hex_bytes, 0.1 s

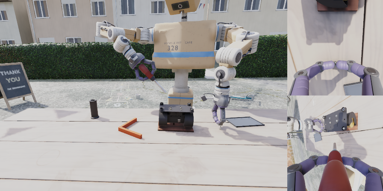R 37 135 801, 66 73 -20, -70 69 18, 23, tips 0 -21 130, 0 19 130. L 339 334 645, -1 100 1, 9 -1 100, 3, tips 0 10 129, 0 -9 130. Base. Camera 366, -1 28 96, 100 2 0

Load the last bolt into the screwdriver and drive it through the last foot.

7FD7FF806800800800EF48008008008008008007EC80C851800800800FA2800800800800800800800800800
